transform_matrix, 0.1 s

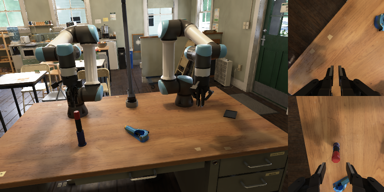R 472 -330 265, 1 0 -100, -100 7 -1, 50. L 554 334 231, 1 0 -100, -72 -69 -1, 12. Camera 1472 -83 659, -92 12 -37, 14 99 -4
right matrix: -0.070 -0.997 0.015 0.472 -0.998 0.070 -0.005 -0.330 0.004 -0.015 -1.000 0.265; gripper: 0.050
left matrix: 0.690 -0.723 0.011 0.554 -0.723 -0.690 -0.001 0.334 0.009 -0.007 -1.000 0.231; gripper: 0.012

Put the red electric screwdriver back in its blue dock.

right matrix: -0.070 -0.997 0.009 0.472 -0.998 0.070 -0.004 -0.330 0.004 -0.009 -1.000 0.270
left matrix: 0.690 -0.724 0.012 0.554 -0.724 -0.690 -0.001 0.334 0.009 -0.008 -1.000 0.231
